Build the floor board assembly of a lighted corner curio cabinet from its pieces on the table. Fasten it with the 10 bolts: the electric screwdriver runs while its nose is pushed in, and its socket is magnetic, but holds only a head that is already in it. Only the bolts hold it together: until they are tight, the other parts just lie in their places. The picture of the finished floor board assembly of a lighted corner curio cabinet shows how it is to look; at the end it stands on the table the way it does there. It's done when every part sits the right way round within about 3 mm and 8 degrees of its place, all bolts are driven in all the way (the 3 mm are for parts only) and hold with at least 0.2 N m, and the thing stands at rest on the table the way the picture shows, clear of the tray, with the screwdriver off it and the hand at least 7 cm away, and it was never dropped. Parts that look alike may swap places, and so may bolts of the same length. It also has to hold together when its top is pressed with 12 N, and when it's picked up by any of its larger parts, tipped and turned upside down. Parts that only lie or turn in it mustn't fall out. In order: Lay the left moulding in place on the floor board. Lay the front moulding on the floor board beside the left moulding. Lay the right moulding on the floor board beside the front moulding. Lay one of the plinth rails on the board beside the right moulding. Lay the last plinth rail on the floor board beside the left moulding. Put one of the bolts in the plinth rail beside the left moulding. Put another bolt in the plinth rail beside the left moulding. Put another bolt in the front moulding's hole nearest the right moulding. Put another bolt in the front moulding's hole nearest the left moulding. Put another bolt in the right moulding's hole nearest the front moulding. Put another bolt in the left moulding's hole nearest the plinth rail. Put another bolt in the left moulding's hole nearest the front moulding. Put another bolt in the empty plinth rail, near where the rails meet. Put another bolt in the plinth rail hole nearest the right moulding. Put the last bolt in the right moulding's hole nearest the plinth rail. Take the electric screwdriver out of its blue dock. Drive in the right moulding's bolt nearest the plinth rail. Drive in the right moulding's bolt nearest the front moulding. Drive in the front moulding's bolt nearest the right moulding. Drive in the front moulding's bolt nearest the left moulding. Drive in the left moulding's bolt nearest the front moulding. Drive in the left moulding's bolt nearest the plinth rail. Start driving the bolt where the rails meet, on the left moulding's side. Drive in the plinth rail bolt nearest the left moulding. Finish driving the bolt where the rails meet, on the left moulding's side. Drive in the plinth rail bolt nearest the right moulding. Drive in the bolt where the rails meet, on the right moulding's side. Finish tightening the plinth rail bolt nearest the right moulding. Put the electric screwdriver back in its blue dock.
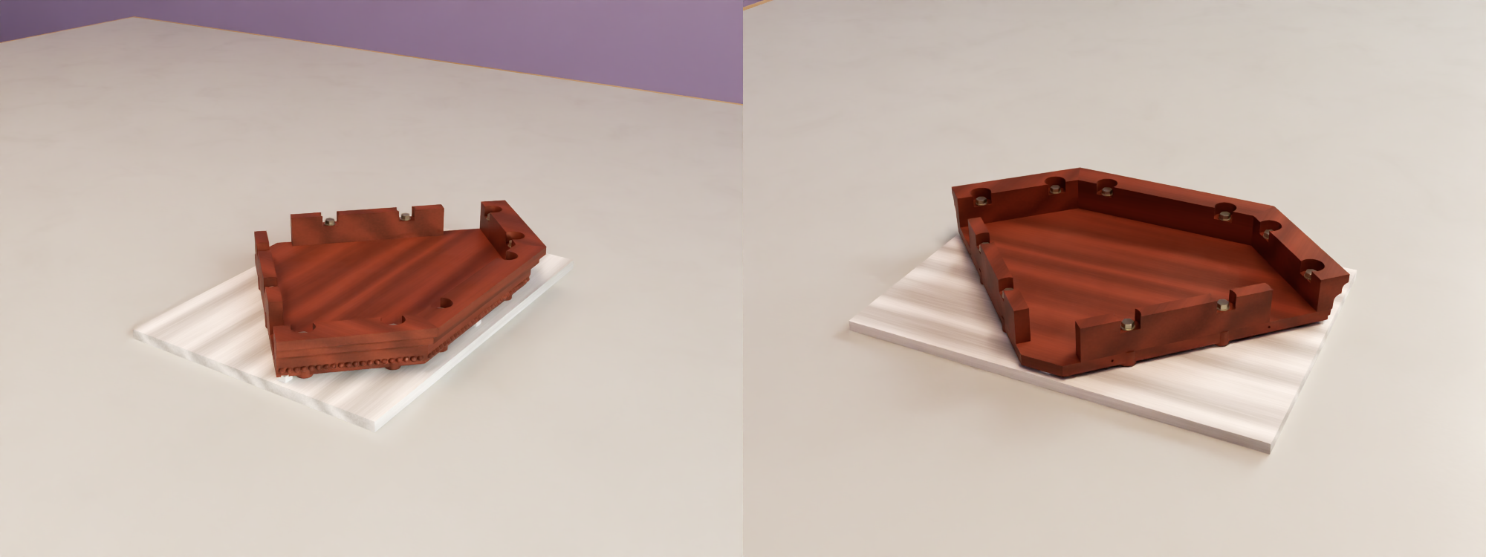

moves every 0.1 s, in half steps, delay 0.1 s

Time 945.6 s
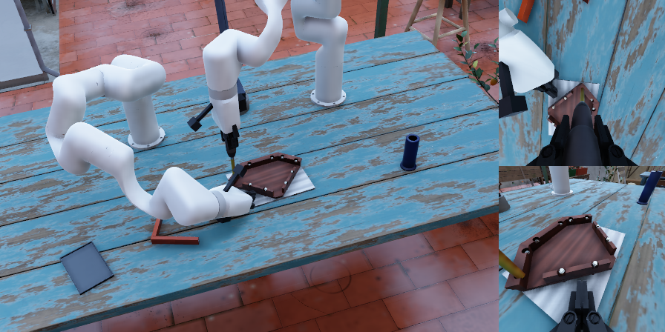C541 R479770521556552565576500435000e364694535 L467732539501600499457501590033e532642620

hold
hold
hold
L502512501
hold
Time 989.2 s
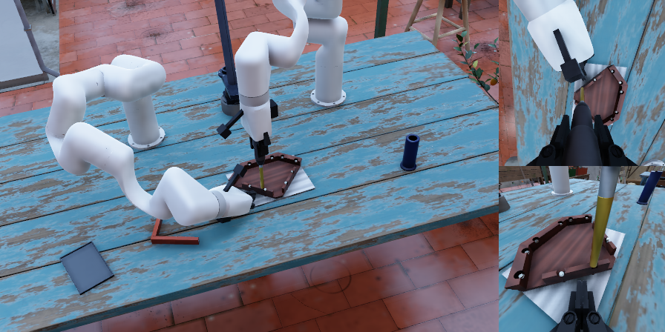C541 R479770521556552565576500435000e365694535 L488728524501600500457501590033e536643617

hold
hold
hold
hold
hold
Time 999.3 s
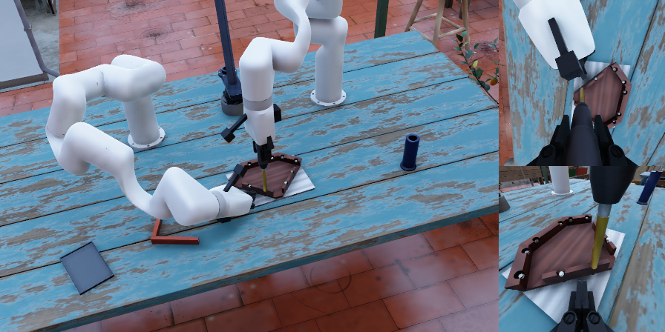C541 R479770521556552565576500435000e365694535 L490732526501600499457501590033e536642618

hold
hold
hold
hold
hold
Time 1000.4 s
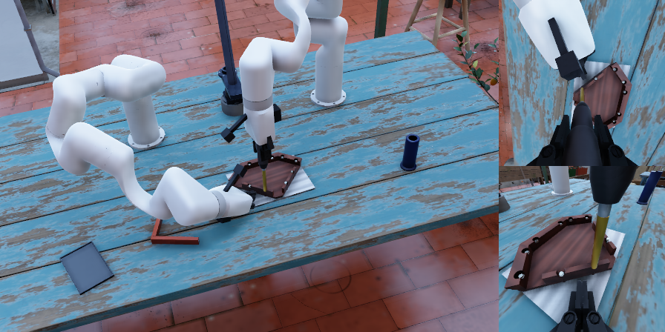C541 R479770521556552565576500435000e365694535 L490732526501600499457501590033e536642618

hold
hold
hold
hold
hold
hold
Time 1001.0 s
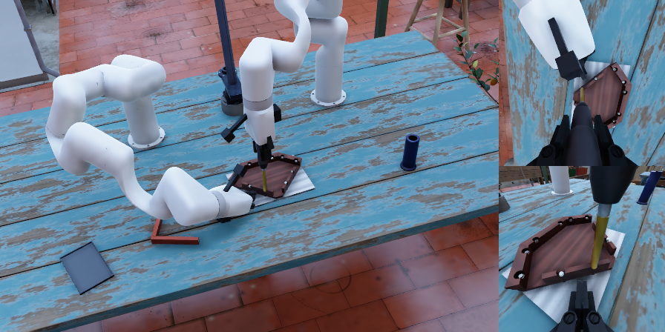C541 R479770521556552565576500435000e365694535 L490732526501600499457501590033e536642618

hold
hold
hold
hold
hold
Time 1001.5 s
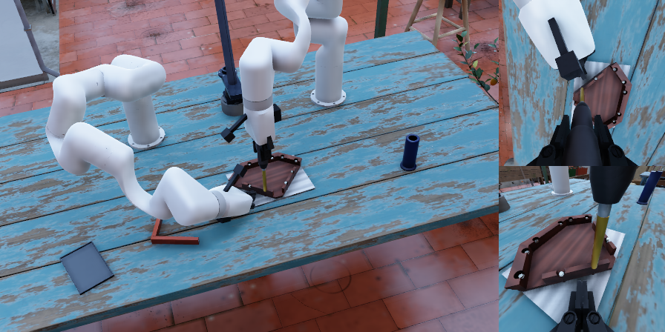C541 R479770521556552565576500435000e365694535 L490732526501600499457501590033e536642618

hold
hold
hold
hold
hold
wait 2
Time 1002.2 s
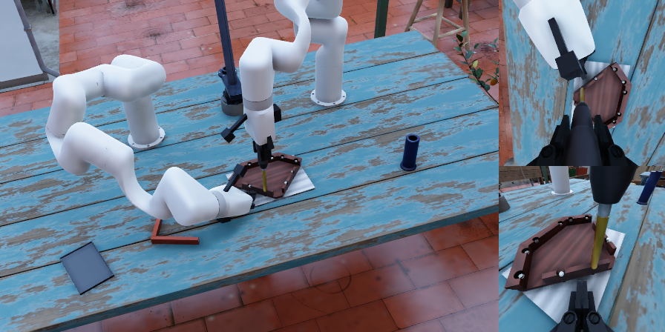C541 R479770521556552565576500435000e365694535 L490732526501600499457501590033e536642618

hold
hold
hold
hold
hold
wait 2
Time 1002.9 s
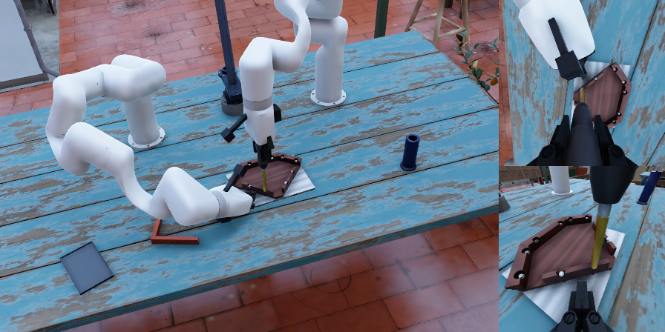C541 R479770521556552565576500435000e365694535 L490732526501600499457501590033e536642618

hold
hold
hold
hold
hold
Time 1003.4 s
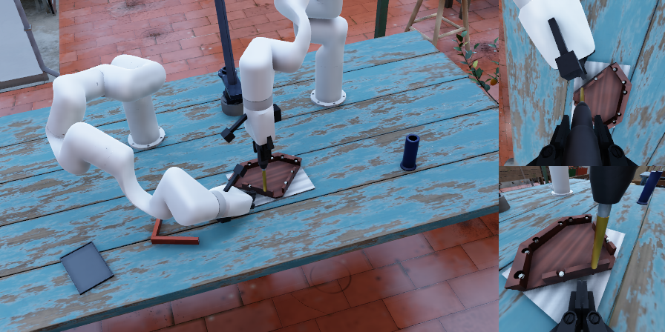C541 R479770521556552565576500435000e365694535 L490732526501600499457501590033e536642618

hold
hold
L499508502
L499500502
L498494499
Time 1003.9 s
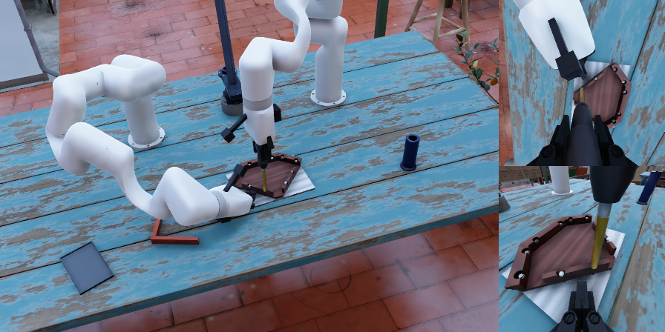C541 R479770521556552565576500435000e365694535 L490732525501600499457501590033e536642618

L498488499
L497478497
L498472499
L501474498
L513486510
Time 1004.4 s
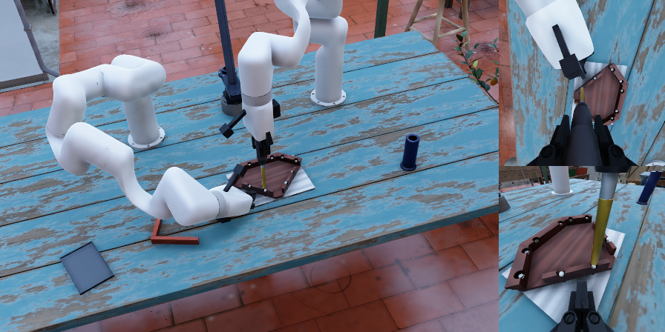C541 R479770521556552565576500435000e365694535 L489728525500600499457501590033e536642618

L525486522
L545492537
L563500551
L568504555500498500500
L558506553
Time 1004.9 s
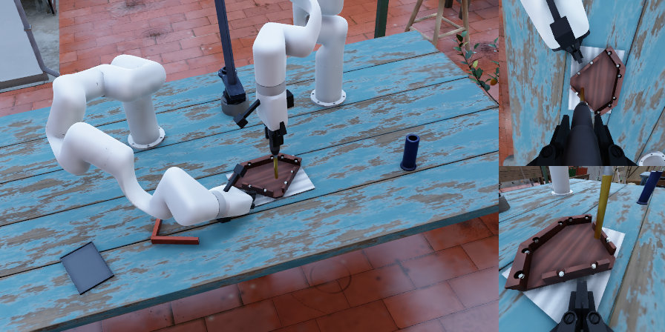C541 R479770521556552565576500435000e365694535 L498727533501600499457501590033e541638627

L540506539
L522502520
L509500508
hold
hold
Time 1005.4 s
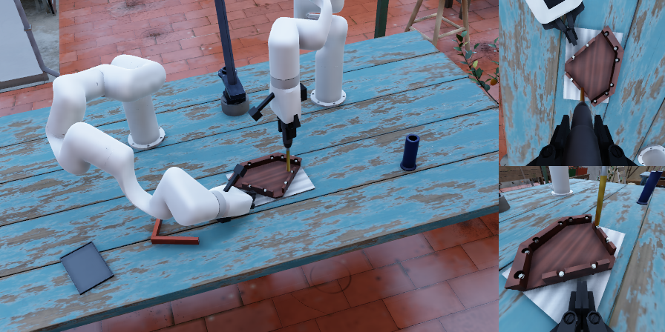C541 R479770521556552565576500435000e365694535 L508728541500600499457501590033e544636637

hold
hold
hold
hold
L500498500
hold
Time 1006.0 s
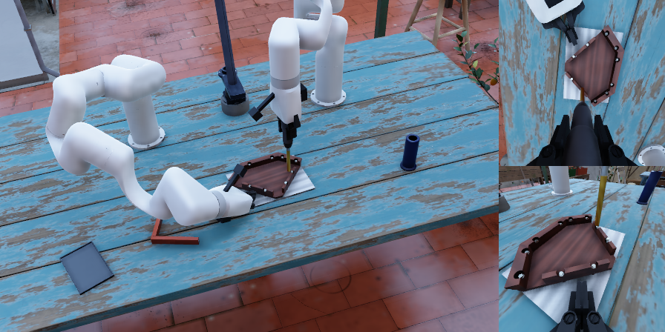C541 R479770521556552565576500435000e365694535 L508728541501600499457501590033e544636637

hold
hold
hold
hold
hold
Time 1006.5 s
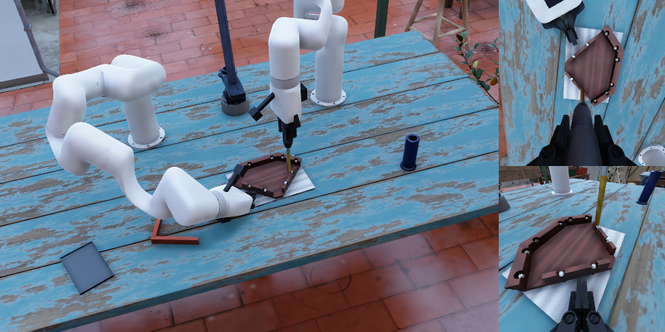C541 R479770521556552565576500435000e365694535 L508728541501600499457501590033e544636637

hold
hold
hold
hold
hold
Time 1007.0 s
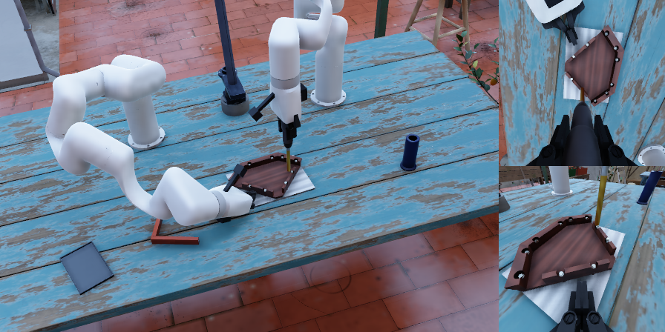C541 R479770521556552565576500435000e365694535 L508728541501600499457501590033e544636637

hold
hold
hold
hold
hold
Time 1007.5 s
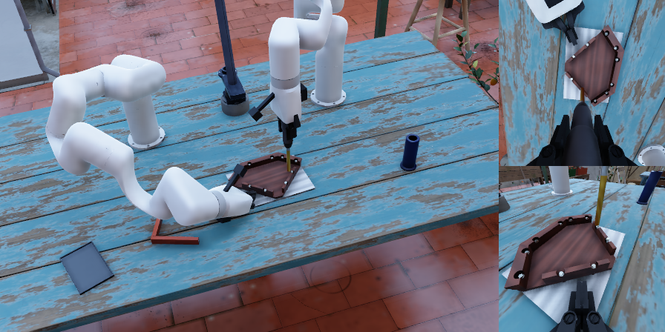C541 R479770521556552565576500435000e365694535 L508728541501600499457501590033e544636637

hold
hold
hold
hold
hold
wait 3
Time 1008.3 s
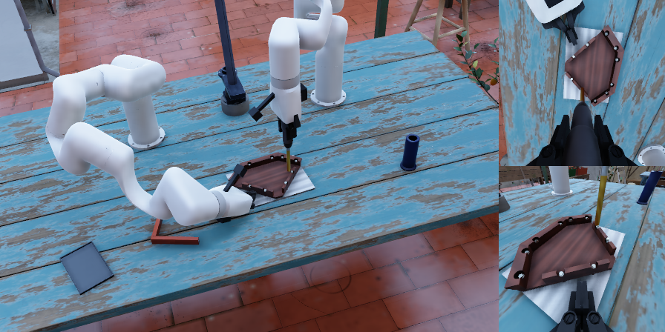C541 R479770521556552565576500435000e365694535 L508728541501600499457501590033e544636637

hold
hold
hold
hold
hold
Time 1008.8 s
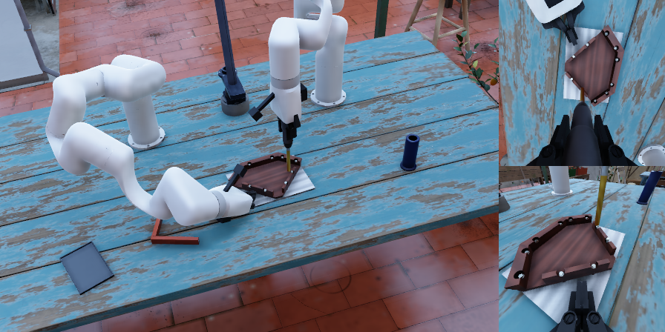C541 R479770521556552565576500435000e365694535 L508728541501600499457501590033e544636637

hold
hold
hold
hold
hold
hold
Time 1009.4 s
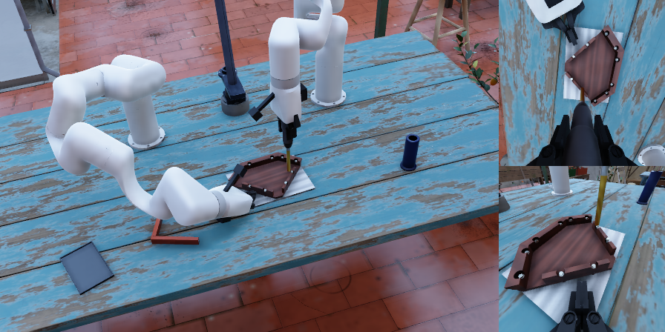C541 R479770521556552565576500435000e365694535 L508728541501600499457501590033e544636637

hold
hold
hold
hold
hold
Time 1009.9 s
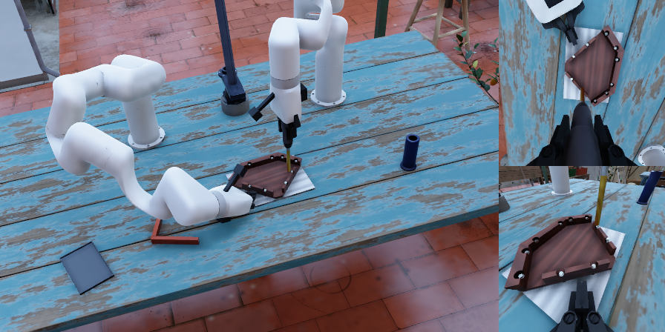C541 R479770521556552565576500435000e365694535 L508728541501600499457501590033e544636637

hold
hold
hold
hold
hold
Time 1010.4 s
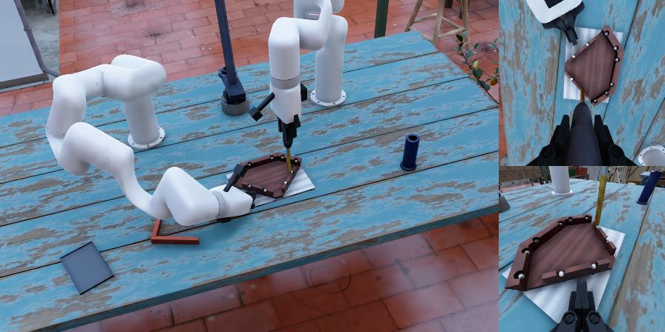C541 R479770521556552565576500435000e365694535 L508728541501600499457501590033e544636637

hold
hold
hold
hold
hold
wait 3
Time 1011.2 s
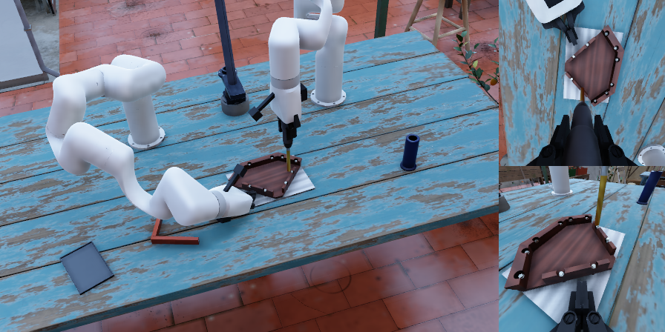C541 R479770521556552565576500435000e365694535 L508728541501600499457501590033e544636637

L506500502
L509500504
L513504506
L511506505
hold
